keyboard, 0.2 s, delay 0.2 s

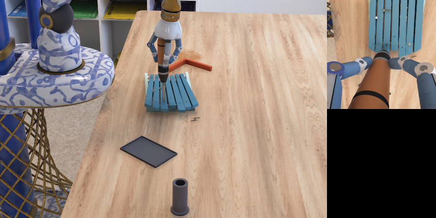R 2 716 1625, -12 99 5, 88 13 -46, 29, tips 0 -25 145, 18 11 144, -17 13 144. Base. Camera 903, 0 48 88, 100 0 0

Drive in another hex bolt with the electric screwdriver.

> x15
